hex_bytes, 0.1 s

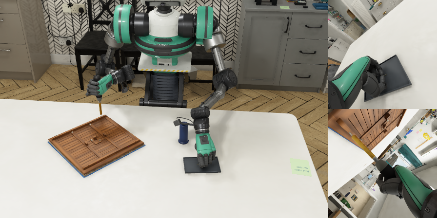R -376 842 1521, -99 2 10, -10 24 -97, 0, tips 36 65 102, 20 38 69, 5 36 70, -9 29 68, -21 28 68. L 152 1028 1186, 1 100 -5, -15 5 99, 0, tips 18 -39 106, 19 -53 108, 6 -43 74, -10 -40 66, -21 -39 59. Base. Camera 1027, 0 53 85, 100 0 0

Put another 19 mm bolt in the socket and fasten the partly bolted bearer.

81B80C7FC800800800FFF800800800800800800800800800800800800800800800800800800800800800FFF7FF81A7FC7F77E17FE800800800800800800800800800800800800
